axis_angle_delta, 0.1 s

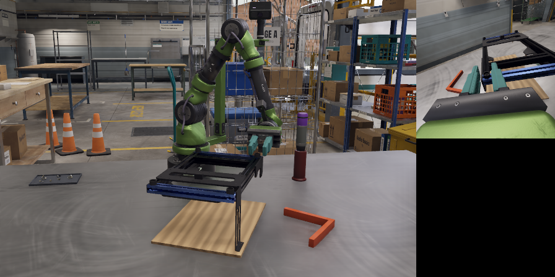R 338 -126 159, 32 -93 -17, -95 -32 -1, 28. Camera 859 -1052 431, -58 78 -22, 80 60 0

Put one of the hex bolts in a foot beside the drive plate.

position: 0.0 0.0 0.3
